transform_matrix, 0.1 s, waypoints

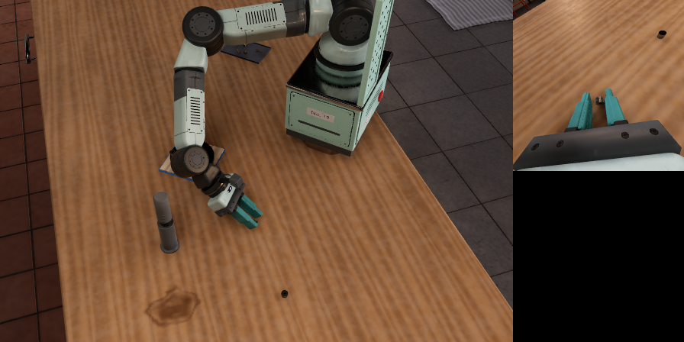R 48 409 784, -72 -9 -69, -13 99 0, 26. Camera -339 1163 1928, 30 -59 -75, -89 -45 0
matrix: -0.685 -0.127 -0.717 0.048 -0.085 0.992 -0.094 0.409 0.723 -0.003 -0.691 0.784; gripper: 0.026

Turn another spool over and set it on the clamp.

matrix: -0.610 -0.123 -0.783 0.049 -0.072 0.992 -0.099 0.409 0.789 -0.004 -0.614 0.783
